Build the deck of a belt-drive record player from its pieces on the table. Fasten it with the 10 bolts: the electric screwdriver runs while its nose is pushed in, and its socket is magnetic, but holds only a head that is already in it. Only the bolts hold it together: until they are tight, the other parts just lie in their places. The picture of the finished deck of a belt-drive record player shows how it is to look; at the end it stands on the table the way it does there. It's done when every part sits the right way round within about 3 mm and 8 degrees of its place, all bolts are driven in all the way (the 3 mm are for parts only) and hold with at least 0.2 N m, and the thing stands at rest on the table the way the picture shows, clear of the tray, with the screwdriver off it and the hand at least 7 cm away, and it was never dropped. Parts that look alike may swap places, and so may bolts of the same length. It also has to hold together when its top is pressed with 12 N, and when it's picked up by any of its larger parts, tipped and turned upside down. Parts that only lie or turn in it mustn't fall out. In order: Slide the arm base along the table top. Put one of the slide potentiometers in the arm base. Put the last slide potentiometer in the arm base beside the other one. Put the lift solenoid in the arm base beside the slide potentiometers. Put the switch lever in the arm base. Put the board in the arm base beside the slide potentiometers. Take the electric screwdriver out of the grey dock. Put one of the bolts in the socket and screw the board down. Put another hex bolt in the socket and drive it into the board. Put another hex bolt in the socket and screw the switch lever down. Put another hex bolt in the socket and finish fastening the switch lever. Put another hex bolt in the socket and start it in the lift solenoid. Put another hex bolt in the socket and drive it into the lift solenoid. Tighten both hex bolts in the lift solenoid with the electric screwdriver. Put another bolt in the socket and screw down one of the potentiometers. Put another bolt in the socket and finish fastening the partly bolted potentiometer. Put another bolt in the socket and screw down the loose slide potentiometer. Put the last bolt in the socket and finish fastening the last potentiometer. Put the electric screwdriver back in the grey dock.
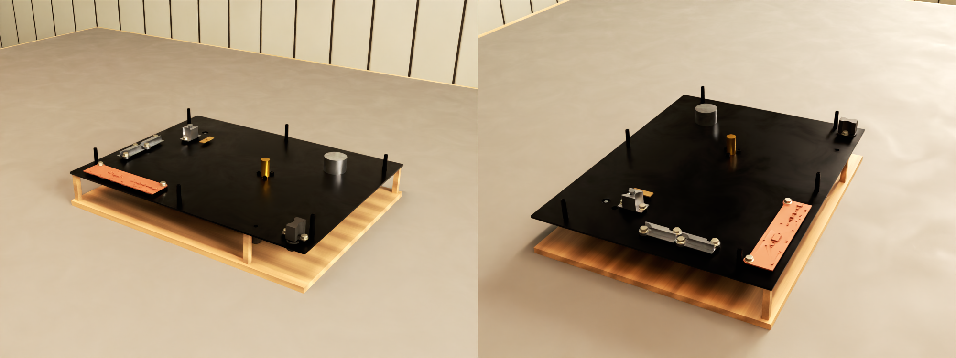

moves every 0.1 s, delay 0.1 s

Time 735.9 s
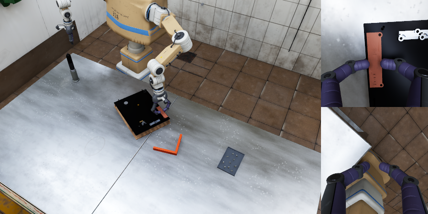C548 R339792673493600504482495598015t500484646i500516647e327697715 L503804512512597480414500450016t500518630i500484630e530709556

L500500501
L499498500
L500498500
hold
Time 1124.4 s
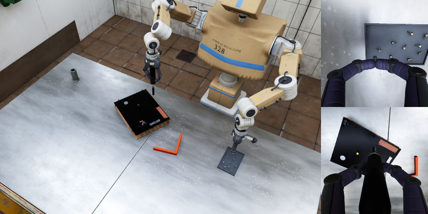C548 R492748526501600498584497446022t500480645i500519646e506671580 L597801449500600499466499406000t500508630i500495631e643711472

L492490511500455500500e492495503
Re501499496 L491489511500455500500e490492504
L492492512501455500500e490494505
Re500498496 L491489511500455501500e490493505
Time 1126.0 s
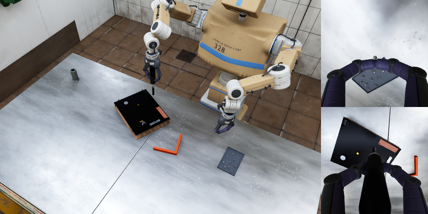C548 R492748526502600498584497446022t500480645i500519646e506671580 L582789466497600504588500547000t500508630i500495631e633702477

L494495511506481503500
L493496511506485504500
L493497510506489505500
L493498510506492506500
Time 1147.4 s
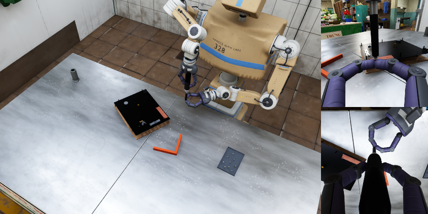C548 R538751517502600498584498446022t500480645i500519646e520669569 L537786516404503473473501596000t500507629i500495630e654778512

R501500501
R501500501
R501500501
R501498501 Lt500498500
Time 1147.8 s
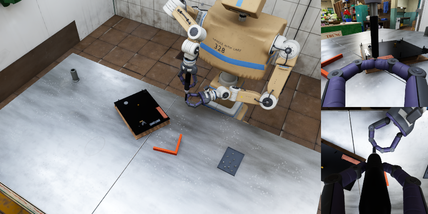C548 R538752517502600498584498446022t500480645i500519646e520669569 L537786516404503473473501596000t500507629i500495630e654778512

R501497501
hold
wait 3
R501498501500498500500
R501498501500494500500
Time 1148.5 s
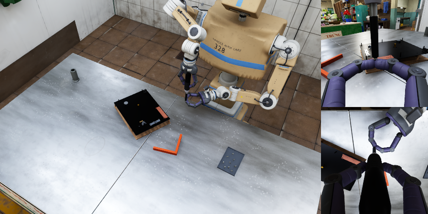C548 R538752517502600498584498446022t500480645i500519646e520669569 L537786516404503473473501596000t500508630i500495630e654778512

R501498501500491500500
R501498501500489500500
R500498501500489501500
R500498502500490501500
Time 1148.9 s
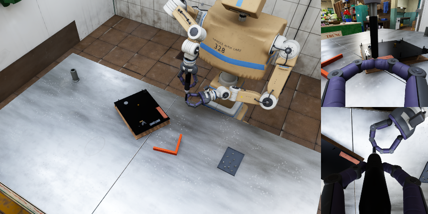C548 R538752517502600498591498458022t500480645i500519646e521668569 L537786516404503473473501596000t500508630i500495630e654778512

R501498502500490500500
R502498501500489500500
R501499501500490500500
R501498502500490500500
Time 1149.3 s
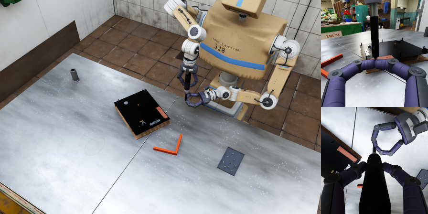C548 R538752517502600499596498473022t500480645i500519646e521668569 L537786516404503473473501596000t500508630i500495630e654778512

R500498502
R500498502500502500500
R500498501500508500500
R501498501500510500500
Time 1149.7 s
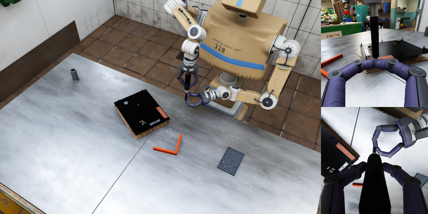C548 R538752518502600499597498476022t500480645i500519646e521668569 L537786516404503473473501596000t500508630i500495630e654778512

R501499501500509500500
R502499501500509500500
R501499501500507500500
hold
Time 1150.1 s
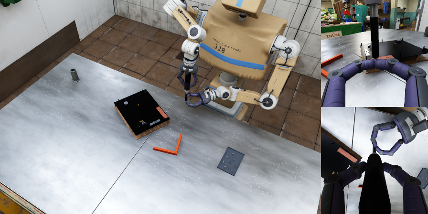C548 R538752518502600498593498463022t500480645i500519646e520669569 L537786516404503473473501596000t500508630i500495630e654778512

R500498501500501500500
R501497501
hold
hold
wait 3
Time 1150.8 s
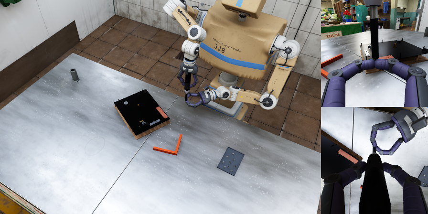C548 R538752517502600498592498462022t500480645i500519646e520669569 L537786516404503473473501596000t500508630i500495630e654778512

hold
hold
hold
hold
hold
hold
hold
hold
hold
hold
hold
hold
hold
hold
hold
hold
hold
hold
hold
hold
hold
hold
hold
hold
hold
hold
hold
Li500509492
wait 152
Ri500460476
hold
hold
hold
hold
hold
hold
hold
hold
hold
hold
hold
hold
hold
hold
hold
hold
hold
hold
hold
hold
hold
hold
hold
hold
hold
hold
hold
hold
Lt500499500i500506496
Lt500499500i500501499
Lt500502500i500498500
Lt500504500i500496500
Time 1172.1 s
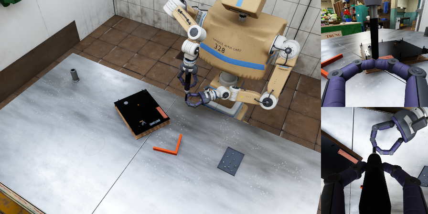C548 R538752517502600498592498462022t500480645i500519646e520669569 L537786516404503473473501596000t500508630i500495630e654778512

Lt500507500i500492500
Lt500504500
hold
hold
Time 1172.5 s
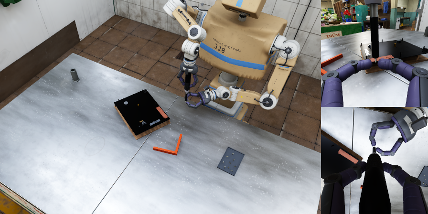C548 R538752517502600498592498462022t500480645i500519646e521669569 L537786516404503473473501596010t500514630i500487630e654778512

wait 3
R500497501
R500494501 L501499501
R501490501 L503499501
R501490501 L506499500498500498500
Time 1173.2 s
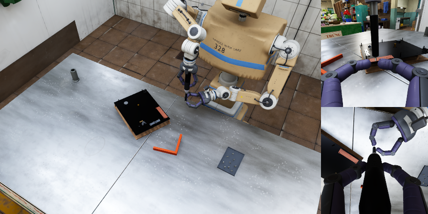C548 R538750517502600498592498462022t500480645i500519646e521668569 L537786516404503473473501596010t500514630i500487631e654778512

R498495499 L508499497492500495500
R494500497 L509498493484501490500
R492501496 L511499489476503484500
R492501497 L514499486470505481500e507484469
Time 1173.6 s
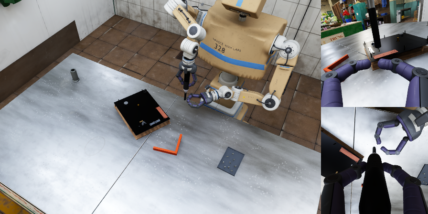C548 R536750516502600499592498462022t500480645i500519646e521668569 L541787513404511473477526594010t500514630i500487631e657776506

R492503496 L516499484468506479500
R490504495 L517499483467507478500
R488504495 L517498484466509478500e507475467
R487504495499499501500 L516498484467511478500
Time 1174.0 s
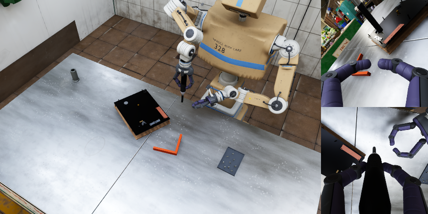C548 R531752514502600499592498462022t500480645i500519646e521670568 L548787505407526474500571571010t500514630i500487631e660768493

R487504495 L516499483467513478500
R487503495 L515500483468514478500
R487503495500500500500 L515499484469515478500e505461470
R487503495 L515498484470517479500
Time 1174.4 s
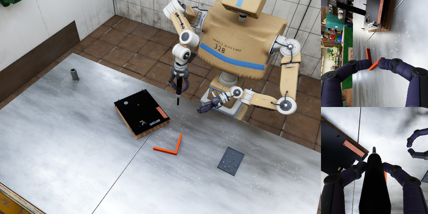C548 R525755511502600498593498463022t500480645i500519646e520672566 L555788497413542475536589527010t500513630i500487631e663754480

R488504495 L516499483470519479500
R488504495 L517500484472520478500e500457479
R488504495500499500500 L517500484472521478500
R488503495 L516501484473522479500
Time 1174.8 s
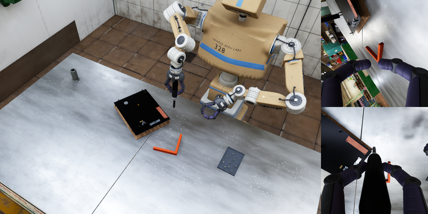C548 R520757508502600499593498463022t500480645i500519646e521674564 L561787490419555477559579481010t500513630i500487631e665741473

R487504495 L515500483474524479500e493460489
R487504495 L514499482475526478500t500501500
R488504495499499501500 L514500482476527479500
R489504496 L514500484477528480500
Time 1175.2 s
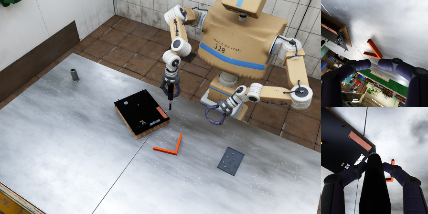C548 R514760505502600499593498464022t500480645i500519646e522678561 L568788481431569480559539429010t500514630i500487631e663723468

R488504496 L515500484478529480500
R489505497e503517490 L514499485480529480500
R491505498 L514499485481530481500
R493506500 L515498485482532482500e493476501
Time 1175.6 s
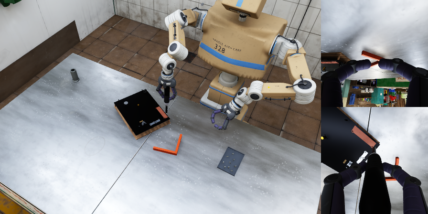C548 R509763503502600498593498464022t500480645i500519646e522683558 L574788474444581484525499403011t500514630i500487631e662712467

R496504501e502509495 L516499485483532483500
R498504502 L516500484484534483500i500499500
R499502501 L514498484485535483500
R500505503 L516502484487536483500
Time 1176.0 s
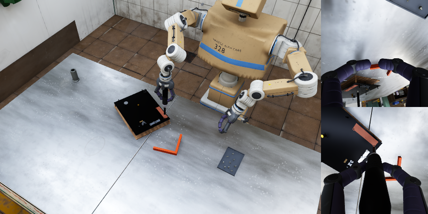C548 R508765503501600498593498464022t500480645i500519646e522686557 L580789467458590488473475407011t500514630i500486631e659703468

R499500502 L515500483488536485500
L516500483489537485500
L516499483491537485500
L515499483493538486500
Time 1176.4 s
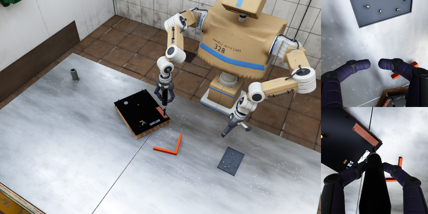C548 R508766502501600498593498464022t500480645i500519646e522686557 L587790459473596493425474440012t500514630i500486631e655698470

L514501484494538487500
L515501485495539487500e479499505
L516500484497539487500e479504504
L516503485499536488500e480510503
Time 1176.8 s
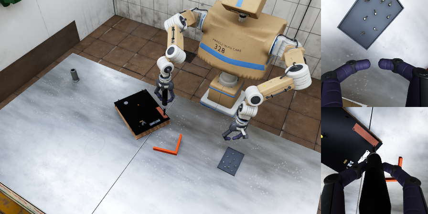C548 R508766502501600498593498464022t500480645i500519646e522686557 L594791452488599498401488492012t500514630i500486631e649696472

R501499503 L513510487500532490500e479516503
L510518491500525493500
L506526496500516496500
L502528499500508498500e486528502
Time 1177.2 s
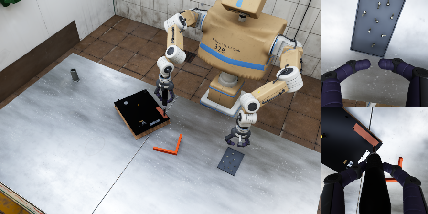C548 R508766502501600498593498464022t500480645i500519646e521686557 L598799448498600501404498529012t500514630i500486631e642703473

R501498503 L501523500499503499500
L501514501
hold
hold
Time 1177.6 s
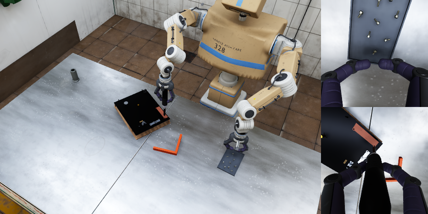C548 R508766502501600498593498464022t500480645i500519646e521685557 L598806447500600501405499531012t500514630i500486631e640709473

L501498501500500500500
hold
hold
hold
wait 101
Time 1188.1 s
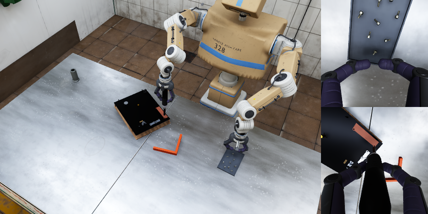C548 R508766502501600498593498464022t500480645i500519646e521685557 L598806447500600501405499531012t500514630i500486631e640709473

hold
hold
hold
hold
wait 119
